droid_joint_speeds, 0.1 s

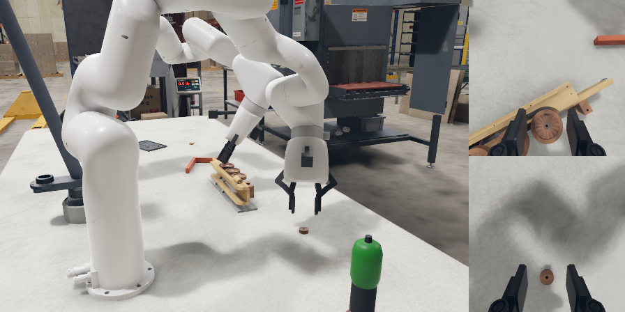R joints 18 20 -3 119 -22 65 149, 478 -294 834, -25 -43 -87, -86 51 0, 44. L joints -13 48 64 97 -30 91 -148, 414 58 869, -45 24 -86, 48 88 -1, 46. Camera 37 -1019 1201, 34 90 -29, 94 -35 -1

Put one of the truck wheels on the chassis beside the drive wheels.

[0.00, 0.00, 0.00, 0.00, 0.00, 0.00, 0.00, 0.50, 0.00, -0.01, 0.01, -0.04, 0.01, 0.04, -0.02, 0.49]
